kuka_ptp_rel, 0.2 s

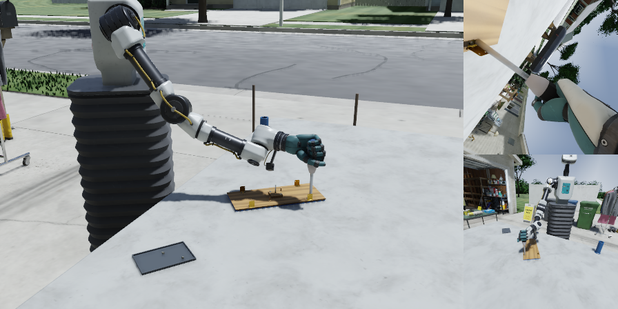R joints 28 17 38 -113 -26 45, 634 -473 166, 32 -95 -8, 95 32 -4, 0, tips 35 64 102, 20 38 67, 6 35 68, -9 32 63, -23 34 57. Torso joints 430. Base. Camera 245 -1767 692, 8 93 -35, 100 -9 -1

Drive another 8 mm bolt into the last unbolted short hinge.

PTP_REL {A1 -2.79, A2 -0.23, A3 2.27, A4 -7.96, A5 -4.99, A6 6.70}
